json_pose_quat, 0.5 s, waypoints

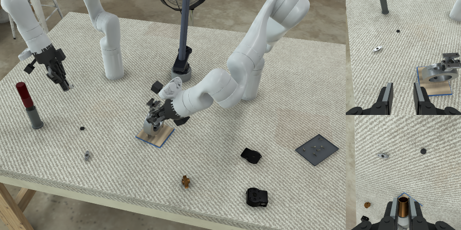R 454 -347 247, 14 41 -90, -91 -31 -28, 13. L 548 27 257, -24 -67 -71, -94 34 0, 28. Camera 1250 253 989, -69 -16 -70, -23 97 0
{"right": {"position": [0.454, -0.347, 0.247], "rotation": [0.212, -0.807, 0.547, 0.059], "gripper": 0.013}, "left": {"position": [0.548, 0.027, 0.257], "rotation": [0.314, 0.531, -0.756, 0.220], "gripper": 0.028}}

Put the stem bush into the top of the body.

{"right": {"position": [0.499, -0.150, 0.232], "rotation": [0.284, -0.644, 0.695, 0.147], "gripper": 0.007}}
